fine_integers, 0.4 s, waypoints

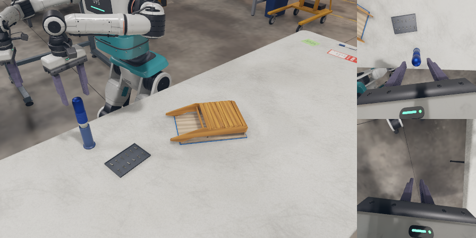R 552 -99 131, 0 0 -100, 51 86 0, 22. L 521 339 239, -1 1 -100, 100 0 -1, 72. Base. Camera 903 1154 809, -58 -51 -63, -66 75 0
55231,-9911,13094,8222,30278,26,2175,52073,33854,23890,-22197,-22089,7,7161,0,0,0

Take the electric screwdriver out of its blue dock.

55240,-9930,13102,8221,30278,25,2175,52063,33842,16440,-22214,-22097,2,6661,0,1,0
